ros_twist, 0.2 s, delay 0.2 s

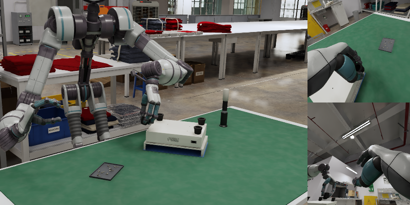R 684 -387 226, 26 97 0, 25 -7 97, 56, tips 21 20 153, 33 96 155, 9 96 155. L 732 31 156, -10 -27 -96, -99 -1 11, 29, tips 21 -32 153, 34 -81 155, 9 -82 155. Base. Camera 2296 -790 715, -84 47 -26, 48 88 3

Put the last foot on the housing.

right_twist: {linear: {x: 0.000, y: 0.000, z: 0.000}, angular: {x: 0.00, y: 0.00, z: 0.00}}
right_gripper: {position: 0.056}
right_thumb: {thumb_x: 0.000, thumb_y: 0.000, thumb_z: 0.000}
right_index: {index_x: 0.000, index_y: 0.000, index_z: 0.000}
right_middle: {middle_x: 0.000, middle_y: 0.000, middle_z: 0.000}
left_twist: {linear: {x: 0.008, y: 0.063, z: -0.018}, angular: {x: 0.43, y: -0.16, z: -0.05}}
left_gripper: {position: 0.014}
left_thumb: {thumb_x: 0.005, thumb_y: -0.003, thumb_z: -0.001}
left_index: {index_x: 0.000, index_y: 0.000, index_z: 0.000}
left_middle: {middle_x: 0.000, middle_y: 0.000, middle_z: 0.000}
cmd_vel: {linear: {x: 0.000, y: 0.000}, angular: {z: 0.00}}
